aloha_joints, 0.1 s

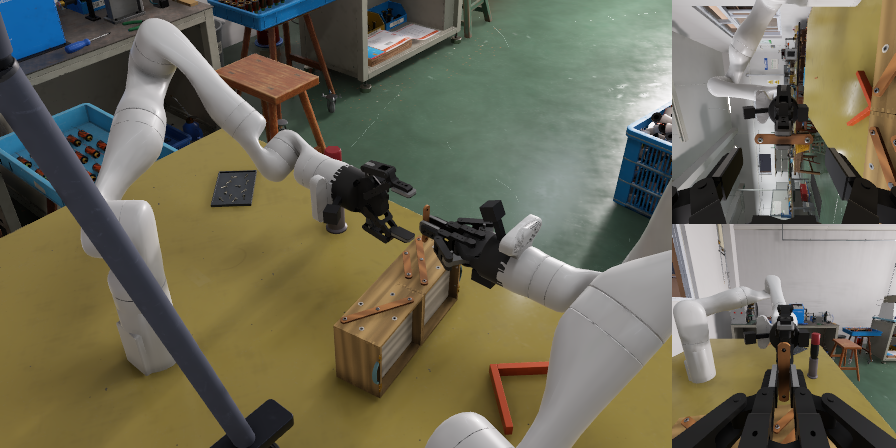R joints -16 53 -22 123 -86 73 -7, 419 -20 246, 0 100 0, 100 0 0, 12. L joints -42 73 -60 121 -64 37 68, 421 42 245, 0 -100 0, 0 0 -100, 85. Camera -348 -544 945, 57 56 -60, 68 -73 -4
[-0.734, 1.273, -1.048, 2.118, -1.113, 0.653, 1.194, 1.00, -0.272, 0.919, -0.376, 2.144, -1.502, 1.282, -0.126, 0.13]

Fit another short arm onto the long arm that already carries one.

[-0.730, 1.271, -1.051, 2.120, -1.119, 0.646, 1.198, 1.00, -0.272, 0.919, -0.376, 2.144, -1.502, 1.282, -0.126, 0.09]
